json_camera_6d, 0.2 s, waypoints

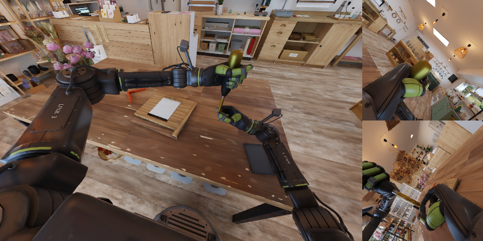R 149 -30 513, -96 1 -26, -19 -72 67, 0, tips 18 40 105, 19 53 107, 7 45 63, -10 43 56, -22 42 51. L 192 -119 345, 62 52 -59, -77 55 -32, 0, tips 36 -63 103, 20 -35 72, 6 -34 72, -9 -30 66, -21 -28 66. Base. Head 17 47. Camera 543, 0 -68 -73
{"right": {"position": [0.149, -0.030, 0.513], "rotation": [0.185, -0.695, -0.695, -0.187, -0.719, 0.669], "gripper": 0.000, "thumb": [0.018, 0.040, 0.105], "index": [0.019, 0.053, 0.107], "middle": [0.007, 0.045, 0.063], "ring": [-0.010, 0.043, 0.056], "little": [-0.022, 0.042, 0.051]}, "left": {"position": [0.192, -0.119, 0.345], "rotation": [-0.160, -0.650, -0.743, -0.772, 0.551, -0.316], "gripper": 0.000, "thumb": [0.036, -0.063, 0.103], "index": [0.020, -0.035, 0.072], "middle": [0.006, -0.034, 0.072], "ring": [-0.009, -0.030, 0.066], "little": [-0.021, -0.028, 0.066]}, "base": [0.000, 0.000, 0.000], "head": [0.294, 0.816]}

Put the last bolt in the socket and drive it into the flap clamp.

{"right": {"position": [0.149, -0.031, 0.512], "rotation": [0.188, -0.675, -0.713, -0.040, -0.731, 0.681], "gripper": 0.000, "thumb": [0.018, 0.043, 0.104], "index": [0.020, 0.050, 0.106], "middle": [0.007, 0.045, 0.063], "ring": [-0.010, 0.043, 0.056], "little": [-0.021, 0.042, 0.051]}, "left": {"position": [0.192, -0.119, 0.344], "rotation": [-0.155, -0.646, -0.747, -0.773, 0.551, -0.316], "gripper": 0.000, "thumb": [0.035, -0.066, 0.101], "index": [0.021, -0.044, 0.057], "middle": [0.006, -0.045, 0.056], "ring": [-0.011, -0.044, 0.054], "little": [-0.022, -0.039, 0.046]}, "base": [0.000, 0.000, 0.000], "head": [0.292, 0.816]}
